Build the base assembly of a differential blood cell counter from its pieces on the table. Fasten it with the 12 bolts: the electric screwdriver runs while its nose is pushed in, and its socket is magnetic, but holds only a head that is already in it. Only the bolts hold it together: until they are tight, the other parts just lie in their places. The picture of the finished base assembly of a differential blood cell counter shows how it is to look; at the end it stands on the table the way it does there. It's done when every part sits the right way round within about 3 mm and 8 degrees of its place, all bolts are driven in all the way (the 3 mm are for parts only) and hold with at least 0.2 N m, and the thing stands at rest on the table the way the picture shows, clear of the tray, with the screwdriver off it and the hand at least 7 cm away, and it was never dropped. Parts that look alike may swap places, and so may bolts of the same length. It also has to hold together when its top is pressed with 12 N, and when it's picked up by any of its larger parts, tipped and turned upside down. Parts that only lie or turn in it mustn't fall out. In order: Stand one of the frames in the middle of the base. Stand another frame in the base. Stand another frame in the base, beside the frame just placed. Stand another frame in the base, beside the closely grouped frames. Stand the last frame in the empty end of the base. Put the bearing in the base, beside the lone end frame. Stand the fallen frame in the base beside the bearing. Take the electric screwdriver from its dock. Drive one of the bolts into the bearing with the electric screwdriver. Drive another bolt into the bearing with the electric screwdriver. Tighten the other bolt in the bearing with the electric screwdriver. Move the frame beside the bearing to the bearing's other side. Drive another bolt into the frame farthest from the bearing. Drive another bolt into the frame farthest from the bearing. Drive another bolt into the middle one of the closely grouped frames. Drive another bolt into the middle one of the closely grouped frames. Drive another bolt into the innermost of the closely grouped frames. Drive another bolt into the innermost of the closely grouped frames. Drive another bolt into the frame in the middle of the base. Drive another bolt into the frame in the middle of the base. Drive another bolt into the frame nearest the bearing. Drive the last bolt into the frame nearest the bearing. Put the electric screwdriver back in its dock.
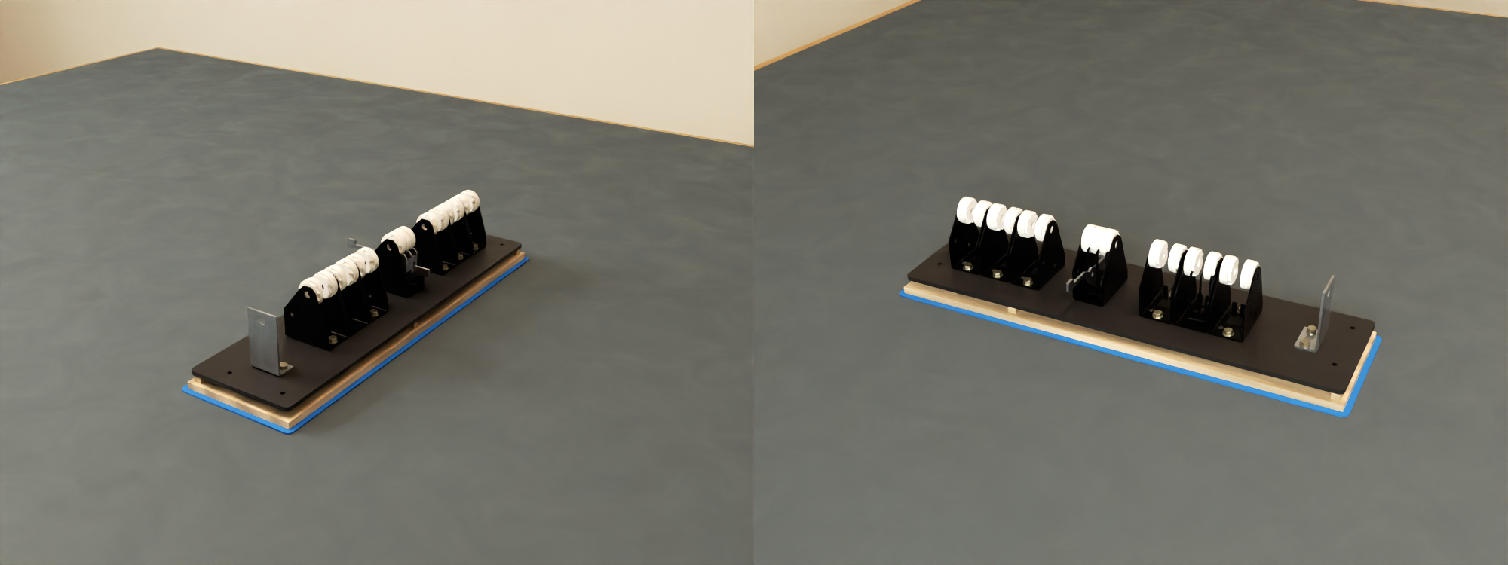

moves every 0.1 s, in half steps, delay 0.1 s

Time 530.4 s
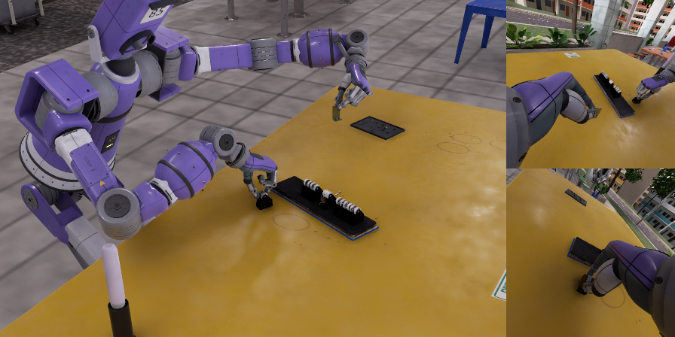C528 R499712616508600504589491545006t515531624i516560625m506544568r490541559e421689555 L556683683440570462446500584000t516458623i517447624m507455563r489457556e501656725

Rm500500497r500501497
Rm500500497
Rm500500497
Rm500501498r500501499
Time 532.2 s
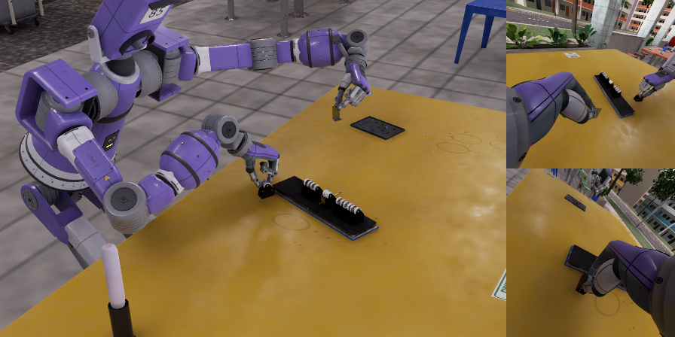C528 R503703621508600503588491547006t515531624i516560625m507545563r490544555e428683558 L556683683440570462446500584000t516458623i517447624m507455563r489457556e501656725

R545448573496488495500
R545452573495486495500t501508498
R545452573495486495500
R543456567495488495500
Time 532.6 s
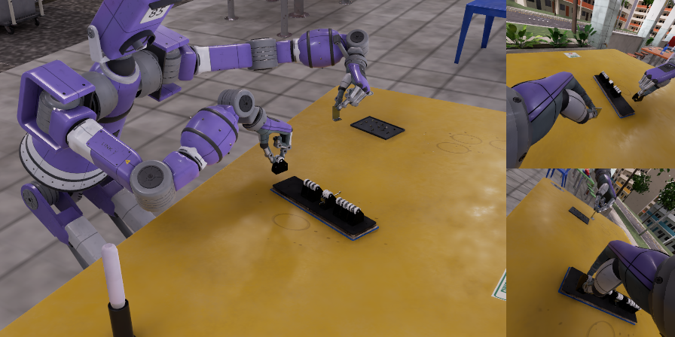C528 R512693636511599501583491556006t515531624i516560625m507545563r490544555e442676569 L556683683440570462446500584000t516458623i517447624m507455563r489457556e501656725

R539462558495490497500e544452548
R528476540495492497500e530452527
R515486525498494499500e515462510
hold
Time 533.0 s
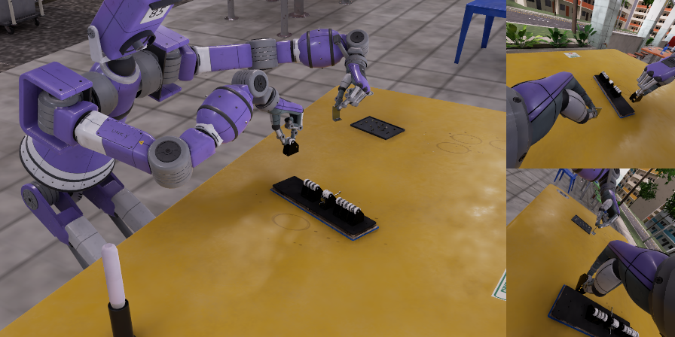C528 R519687645512599498579492561006t515531624i516560625m507545563r490544555e449667576 L556683683440570462446500584000t516458623i517447624m507455563r489457556e501656725

hold
R500502500
hold
hold
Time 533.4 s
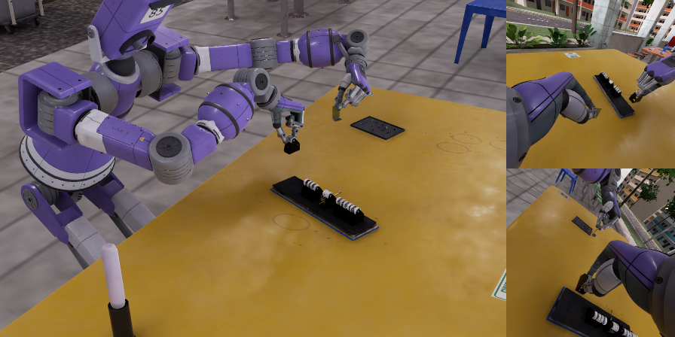C528 R519687645512599498579492561006t515531624i516560625m507545563r490544555e449666577 L556683683440570462446500584000t516458623i517447624m507455563r489457556e501656725

hold
hold
hold
hold
hold
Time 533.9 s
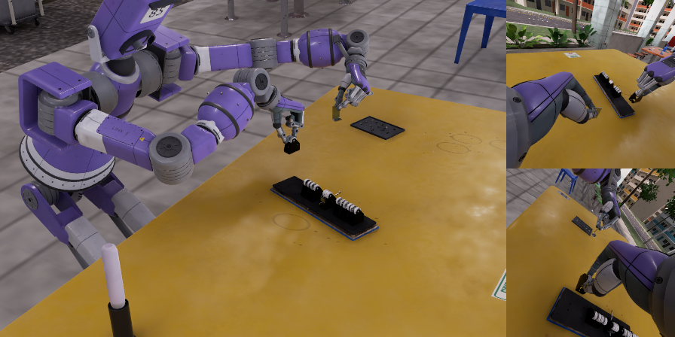C528 R519687645512599498579492561006t515531624i516560625m507545563r490544555e449666577 L556683683440570462446500584000t516459623i517447624m507455563r489457556e501656725

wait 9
Lt501493497
hold
hold
hold
hold
hold
R499500498
R494510493498502501500
R484520486496504501500
R475532478492506502500
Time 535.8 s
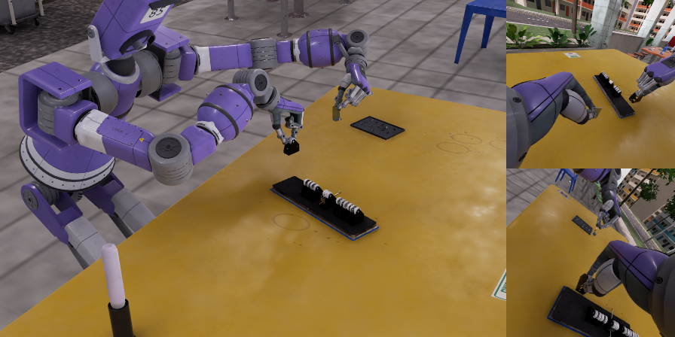C528 R517689644512599497580493560006t515531624i516560625m507545563r490544555e448667575 L556683683440570462446500584000t516459623i517447624m507455563r489457556e501656725

R472536475492506502500
R476544480494504502500
R484550488496502501500
R493550496496502501500
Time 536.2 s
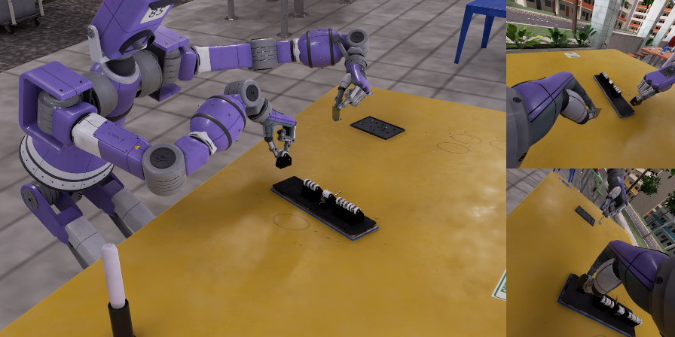C528 R512699639510599492582496558006t515531624i516560625m507545563r490544555e444672571 L556683683440570462446500584000t516459623i517447624m507455563r489457556e501656725

R498548499t502508498
R499538498
R499526498i501493498
R500514500
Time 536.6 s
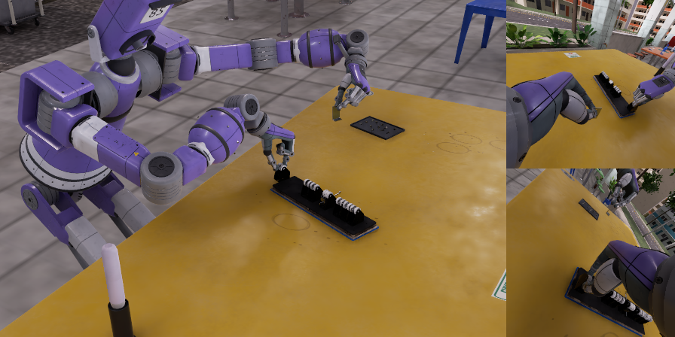C528 R512706639510599491582497557006t516531624i516560625m507545563r490544555e443676571 L556683683440570462446500584000t516459623i517447624m507455563r489457556e501656725

R500512500
R500508500
hold
Rt500508497
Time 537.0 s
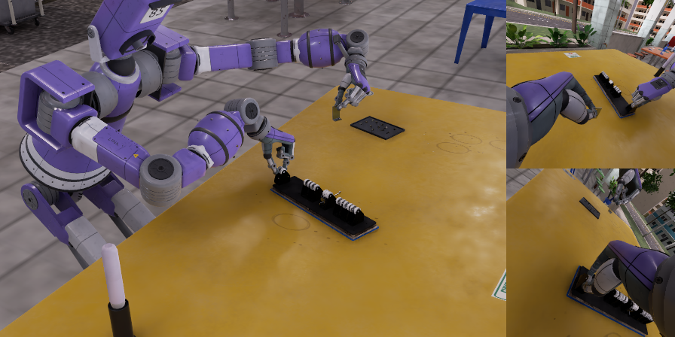C528 R512707639510599491582497557006t516531624i516560625m507545563r490544555e442677571 L556683683440570462446500584000t516459623i517447624m507455563r489457556e501656725

hold
Rt500508498
hold
hold
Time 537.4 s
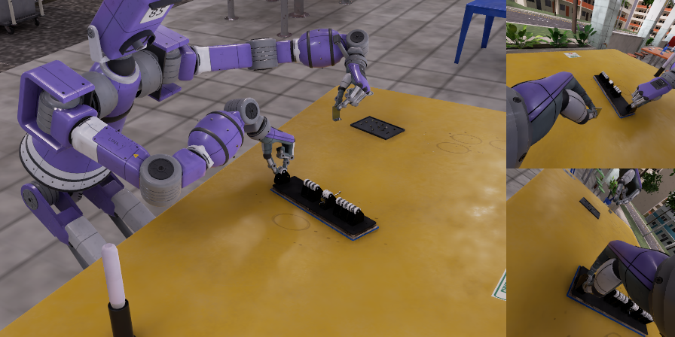C528 R512707639510599491582497557006t515532624i516560625m507545563r490544555e442677571 L556683683440570462446500584000t516459623i517447624m507455563r489457556e501656725

hold
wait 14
R500502500
R500504500
R498506501
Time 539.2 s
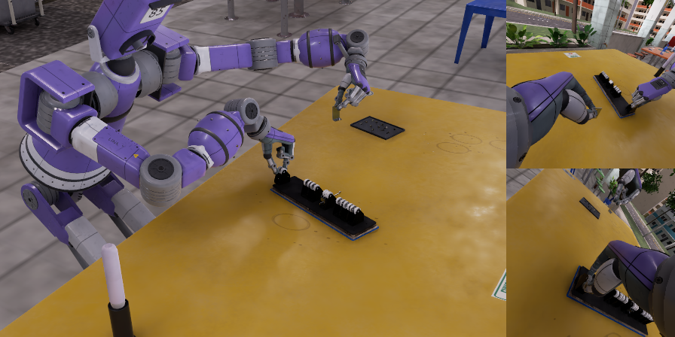C528 R512708639510599491582497557006t515532624i516560625m507545563r490544555e442677571 L556683683440570462446500584000t516459623i517447624m507455563r489457556e501656725

hold
R500504500
hold
hold
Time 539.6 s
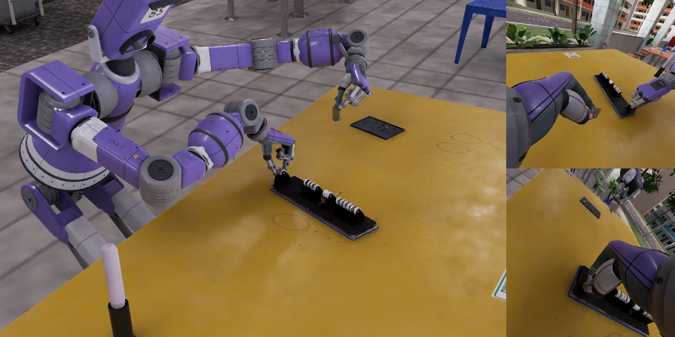C528 R512709639510599491582497557006t515532624i516560625m507545563r490544555e442678571 L556683683440570462446500584000t516459623i517447624m507455563r489457556e501656725

R500502500
hold
hold
R500500500
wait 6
Rt500508497
hold
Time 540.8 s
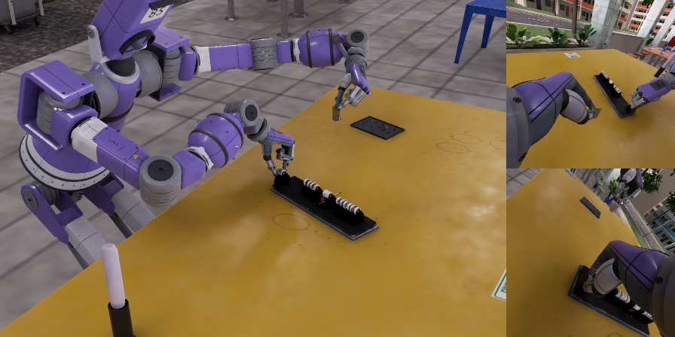C528 R512709639510599491582497557006t515532624i516560625m507545563r490544555e442678571 L556683683440570462446500584000t516459623i517447624m507455563r489457556e501656725

Rt500504499i501496499
Rt500500501i500499500
Rt501499501i500501500
Rt501499500i500502500
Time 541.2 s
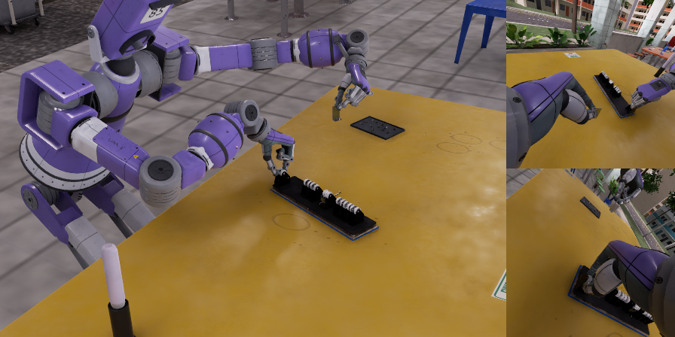C528 R512709639510599491582497557008t515530625i516561625m507545563r490544555e442678571 L556683683440570462446500584000t516459623i517447624m507455563r489457556e501656725

Rt501499500i500503500
Rt500498500i500503500
Rt499495500i499506500m500500502r500498503
Rm500500504r500497506
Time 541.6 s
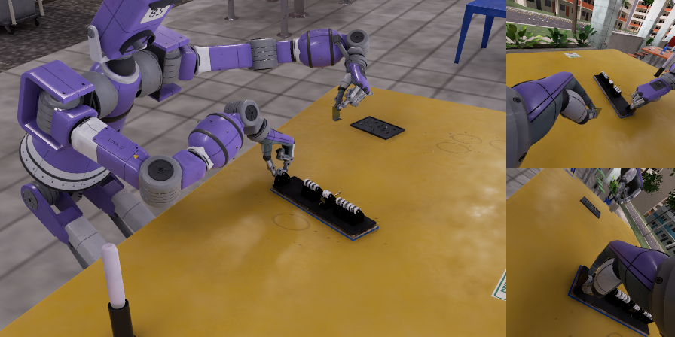C528 R512709639510599491582497557013t515527624i516565625m507545563r490543556e442678571 L556683683440570462446500584000t516459623i517447624m507455563r489457556e501656725

Rt500497500m500499504r500498507
Rm500499507r500499506
Rm500500504r500499505
Rm500501504
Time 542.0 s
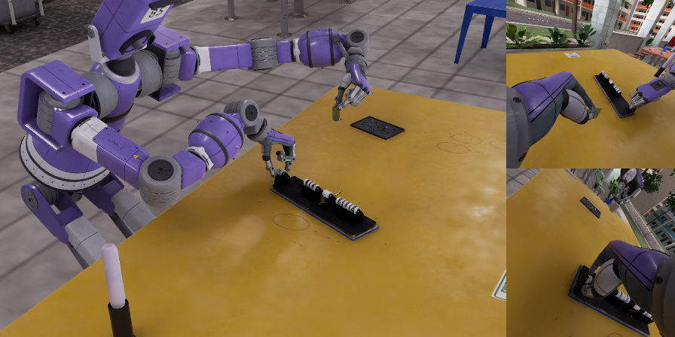C528 R512709639510599491582497557017t515524624i515569625m507544570r490540564e442678571 L556683683440570462446500584000t516459623i517447624m507455563r489457556e501656725

Rm500500502
Rm500500502
Rm500500502 Li501508497
hold
Rm499500502 Lt501493498
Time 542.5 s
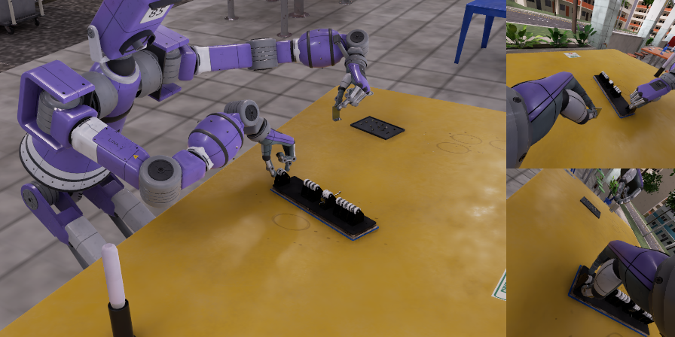C528 R512709639510599491582497557017t515524624i515569625m507544573r490540566e442678571 L556683683440570462446500584000t516459623i517447624m507455562r489457556e501656725

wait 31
Lt501492497
hold
hold
hold
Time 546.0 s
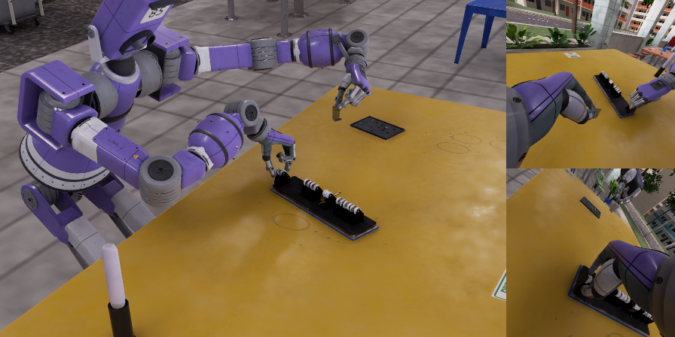C528 R512709639510599491582497557017t515524624i515569625m506544574r490540566e442678571 L556683683440570462446500584000t516459623i517447624m507455562r489457556e501656725

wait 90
R500494500 L500496500
R498478501 L500482500
R495460497 L494472493502498499500
R485444483502506501500 L480480472505496496500
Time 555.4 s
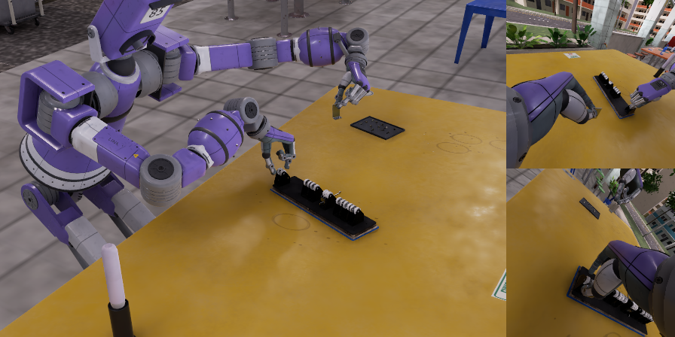C528 R511705639510599491582497557017t515524624i515569625m506544574r490540566e443676571 L556680683440571462446500584000t516459623i517447624m507455562r489457556e501655726

R474438466503512503500 L462498452509492493500
R459444443504518505500 L448514433510488493500
R451460427505522509500 L443522429509488493500
R447464415505524509500 L439528423507488494500
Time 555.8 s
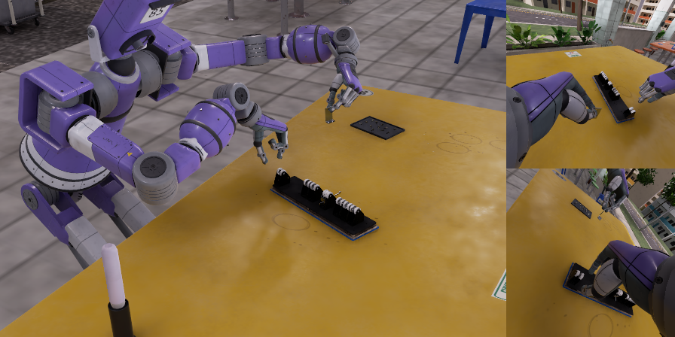C528 R504694629506600493588498548017t515524624i515569625m506544574r490540566e439672563 L547681671446576464441496580000t516459623i517447624m507455562r489457556e493656738

R445464414505524509500e454482438 L439530423503490495500
R445464416503524510500 L442530427498490499500
R445464414505524509500 L442532427494492502500e486496516
R445464416504524507500 L443532429491492505500
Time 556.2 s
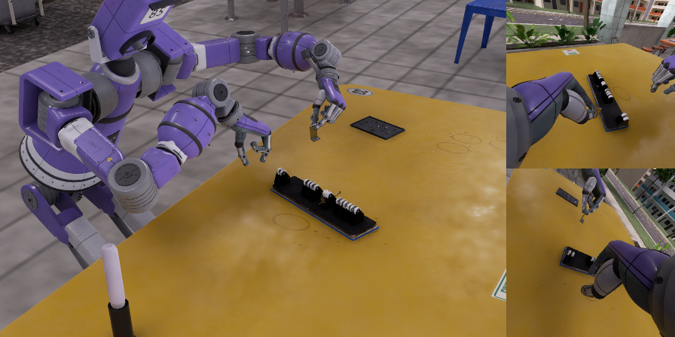C528 R491685609499600497595502530017t515524624i515569625m506544574r490540566e428669551 L533689654450576459435497576000t516459623i517447624m507455562r489457556e489656743

R442464412504524505500 L443530429490492507500
R444464416504522505500 L449530435488494510500
R444466416504522505500 L453528442486494510500
R444466416504522505500 L464526454488496510500
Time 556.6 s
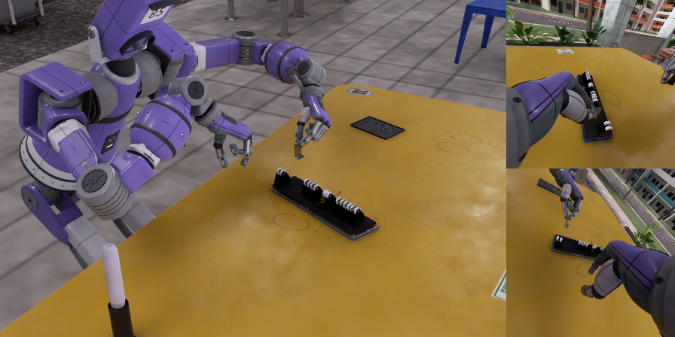C528 R480679594497600499599503516017t515524624i515569625m506544574r490540566e414666540 L523694642447570452432499573000t516459623i517447624m507455562r489457556e488658743

R444466418503522503500e421476462 L477520471491498507500
R443464414502522501500 L488512487
R443464414502520501500
R444466416502520501500
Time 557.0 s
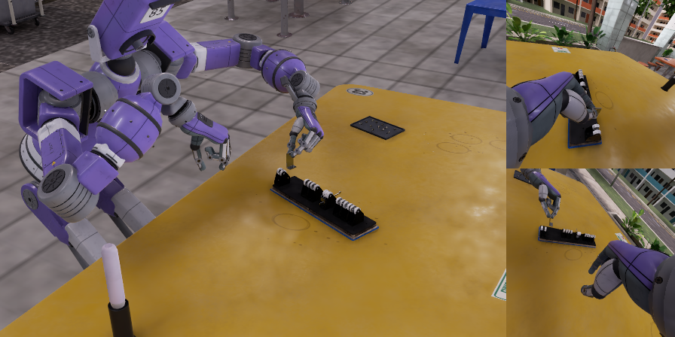C528 R468671577496600502600504501017t515524624i515569625m506544574r490540566e397662533 L520696638446567449431500573000t516459623i517447624m507455562r489457556e489659742

R446466417501520502500
R447466419500518500500
R444464416500518500500
R443462414499518498500
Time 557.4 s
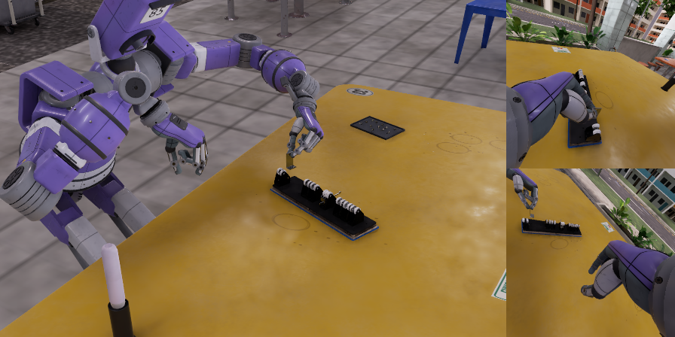C528 R457664560497600504599504488017t515524624i515569625m506544574r490540566e380658531 L520696638446567449431500573000t516459623i517447624m507455562r489457556e489659742

R444462416499518498500
R447466419498516499500
R446466417498518501500
R444464416498518499500
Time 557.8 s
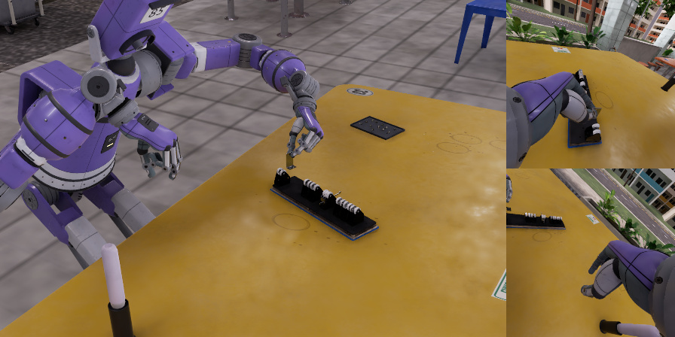C528 R445657543499600503597502475017t515524624i515569625m506544574r490540566e365653532 L520696638446567449431500573000t516459623i517447624m507455562r489457556e489659742

R444464416496516499500
R445466422496514499500
R451470427496514499500
R461476442498512499500
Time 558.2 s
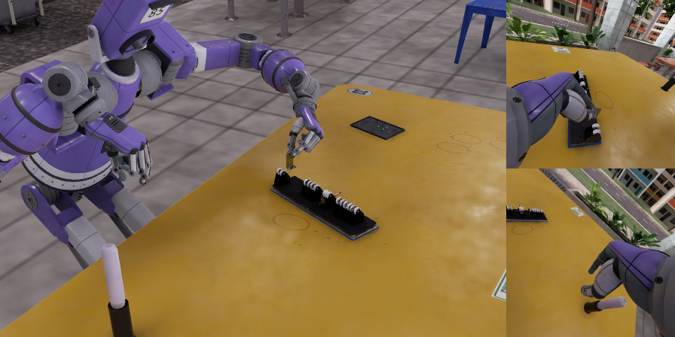C528 R433649525500600501593500464017t515524624i515569625m506544574r490540566e354649535 L520696638446567449431500573000t516459623i517447624m507455562r489457556e489659742

R475482461498508499500
R486490481
hold
hold
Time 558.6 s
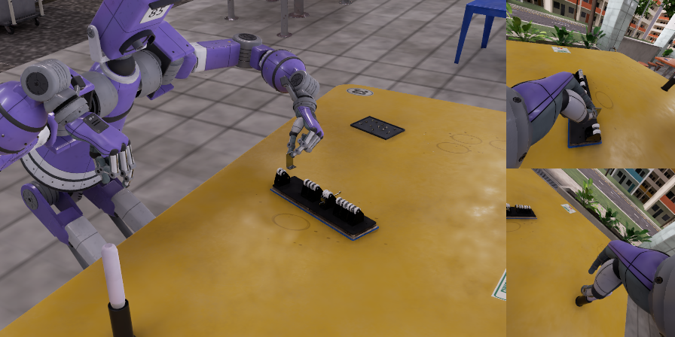C528 R430647521501600500592499462017t515524624i515569625m506544574r490540566e352648535 L520696638446567449431500573000t516459623i517447624m507455562r489457556e489659742

hold
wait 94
L500504500
L500518500
L500532500502498501500
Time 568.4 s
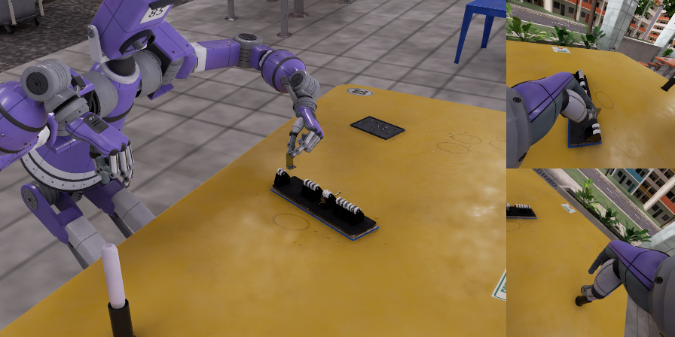C528 R430647521501600500592499462017t515524624i515569625m506544574r490540566e352648535 L520697638446567449431500573000t516459623i517447624m507455562r489457556e489659742

L500542500
L499544502500500500500
L499534502
L499522502
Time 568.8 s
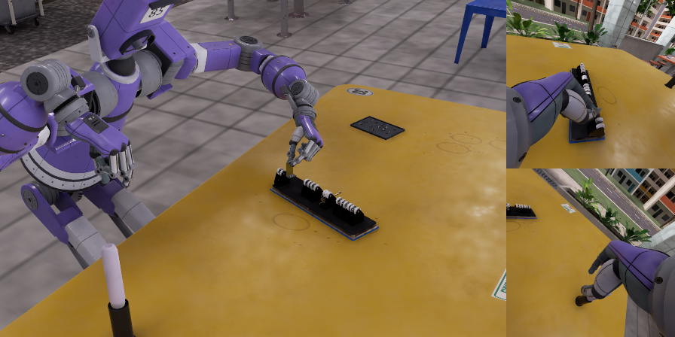C528 R430647521501600500592499462017t515524624i515569625m506544574r490540566e352648535 L520705638446567449431499572000t516459623i517447624m507455562r489457556e489662742

L499516502
L499512502
hold
L500502500
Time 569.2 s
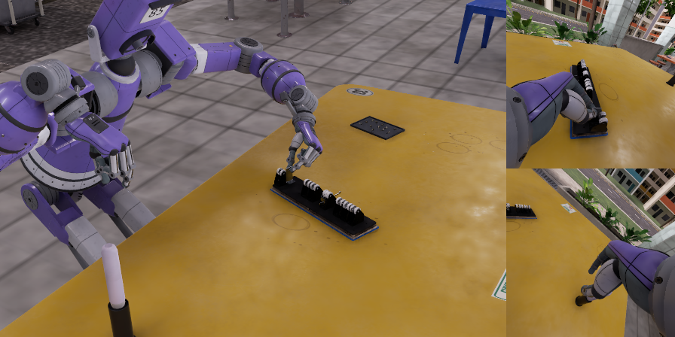C528 R430647521501600500592499462017t515524624i515569625m506544574r490540566e352648535 L520708639446567449431499572000t516459623i517447624m507455562r489457556e489662742

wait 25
L500502500
L500504500
L500504500
L500504500
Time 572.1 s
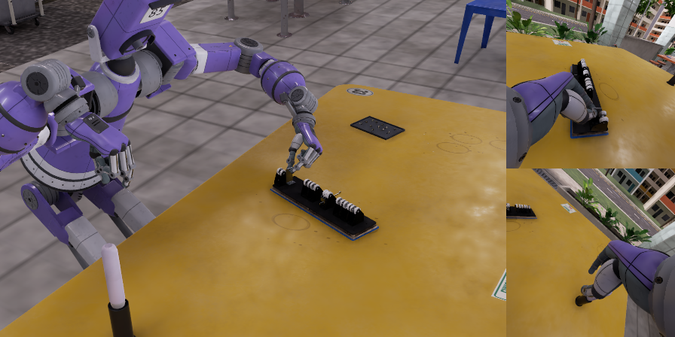C528 R430647521501600500592499462017t515524624i515569625m506544574r490540566e352648535 L520709639446567449431499572000t516459623i517447624m507455562r489457556e489663741

L498504501
L500504500
L500504500
L500504500
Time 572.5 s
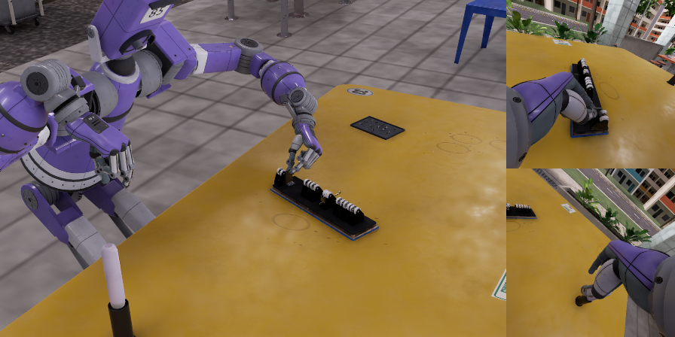C528 R430647521501600500592499462017t515524624i515569625m506544574r490540566e352648535 L520709639446567449431499572000t516459623i517447624m507455562r489457556e489663741

L500504500
L500504500
L500504500
L500500500
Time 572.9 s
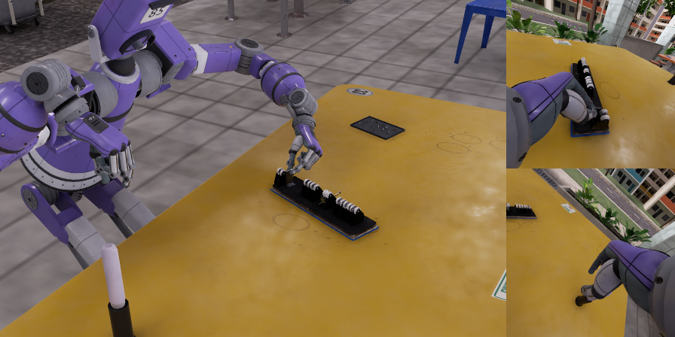C528 R430647521501600500592499462017t515524624i515569625m506544574r490540566e352648535 L520710639446567449431499572000t516459623i517447624m507455562r489457556e489663741

hold
Lt501494498i501506498
hold
hold
hold
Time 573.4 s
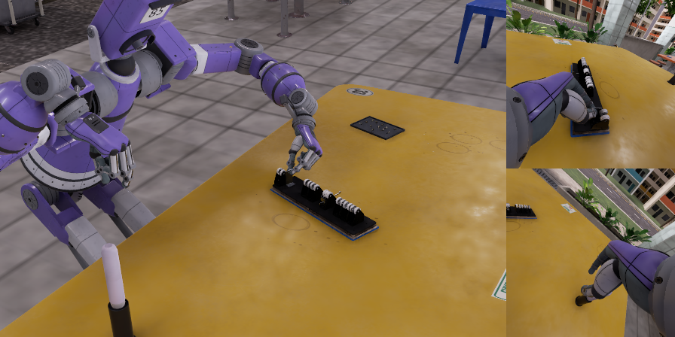C528 R430647521501600500592499462017t515524624i515569625m506544574r490540566e352648535 L520710639446567449431499572000t516458623i517449624m507455562r489457556e489663741

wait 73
Li501507497
hold
hold
hold
Li501506498
hold
hold
hold
Lt500493498
hold
Li501507497
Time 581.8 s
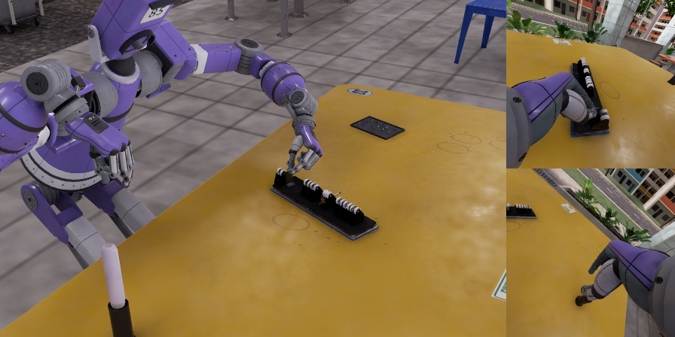C528 R430647521501600500592499462017t515524624i515569625m506544574r490540566e352648535 L520710639446567449431499572000t516458623i517449624m507455562r489457556e489663741

hold
hold
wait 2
Lt501496499i501504499
Lt500499500i500501500
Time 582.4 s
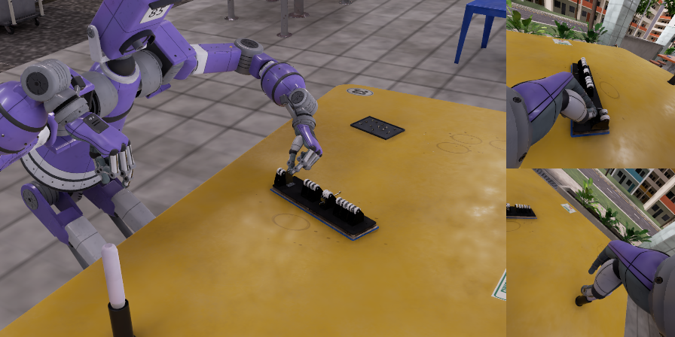C528 R430647521501600500592499462017t515524624i515569625m506544574r490540566e352648535 L520710639446567449431499572000t516458623i517449624m507455562r489457556e489663741

Lt500501500i500499500
Lt500502500i500499500
Lt500502500i500498500
Lt500503500i500497500
hold
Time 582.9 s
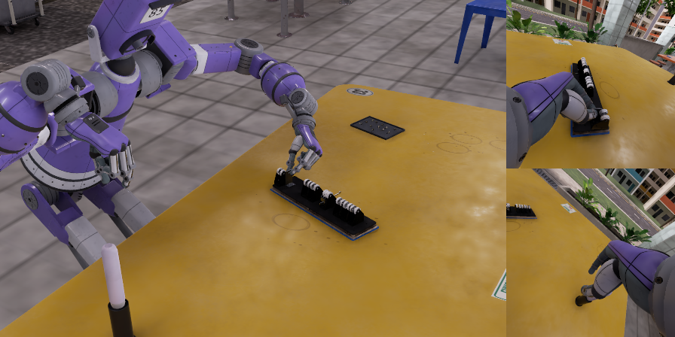C528 R430647521501600500592499462017t515524624i515569625m506544574r490540566e352648535 L520710639446567449431499572000t516461624i517446624m507455562r489457556e489663741

Lt500503500i499497500m500501505r500502504
Lt500503501i499496501m500500505r501503506
Lt500503501m500501508r501502507
Lt500503501i500497501r500501506
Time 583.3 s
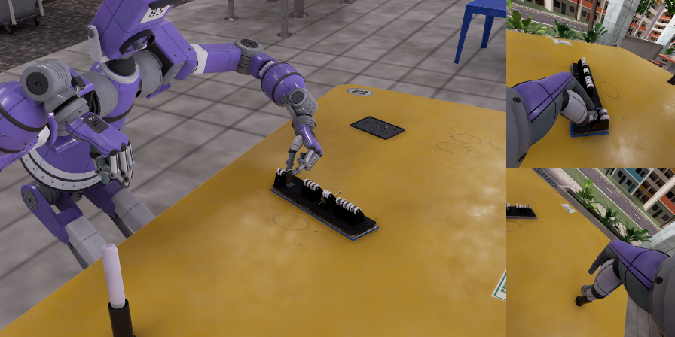C528 R430647521501600500592499462017t515524624i515569625m506544574r490540566e352648535 L520710639446567449431499572000t515464624i516442625m507456567r490460561e489663741

Lm499499504r500500504
Li500499500m499500502
Lm500500502
hold
Lm500500502
hold
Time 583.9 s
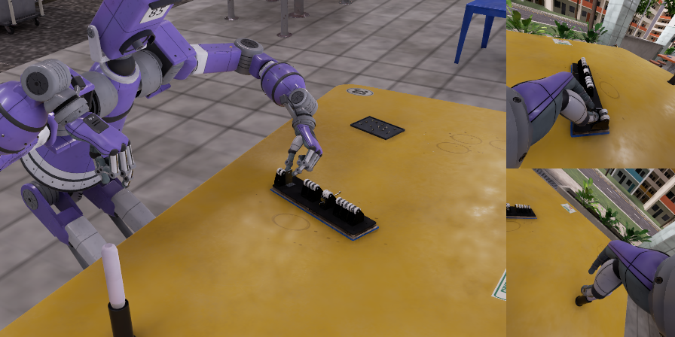C528 R430647521501600500592499462017t515524624i515569625m506544574r490540566e352648535 L520710639446567449431499572003t515466625i516440625m506456574r490460566e489663741

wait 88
Ri500501500
Rt500495501i500508501m500500506r500500502
Rt500483502i502518502m499505525r500497516
Rt500471500i503529500m498529544r498517544
Rt500472498i505528497m499552541r497549553
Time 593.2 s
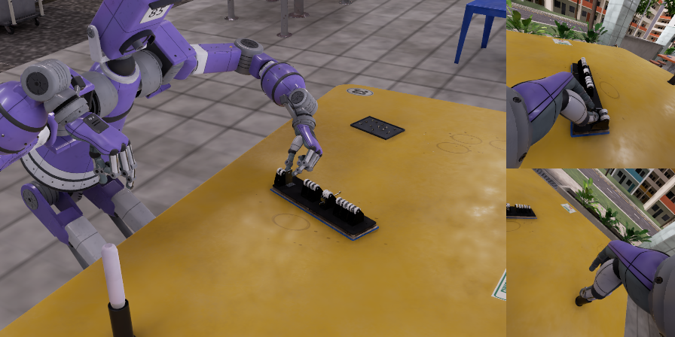C528 R430647521501600500592499462058t515503626i517593627m505559612r489544599e352648535 L520710639446567449431499572003t515466625i516440625m506456574r490460566e489663741

Rt500479497i502517497m500551524r497563536
Ri503508498m499535506r500544512
Rm500516501r500520499
Rm499507500r500511498
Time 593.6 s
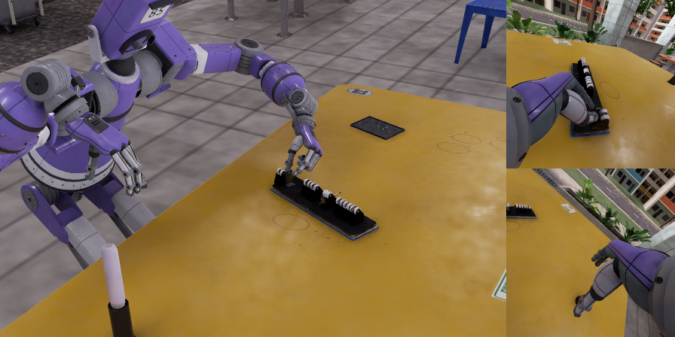C528 R430647521501600500592499462096t515488623i520606624m504604626r488599623e352648535 L520710639446567449431499572003t515466625i516440625m506456574r490460566e489663741

hold
hold
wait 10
R501500498t500501501i500499501m500499500r500499500 L501498502
R506500486495502495500 L506486507
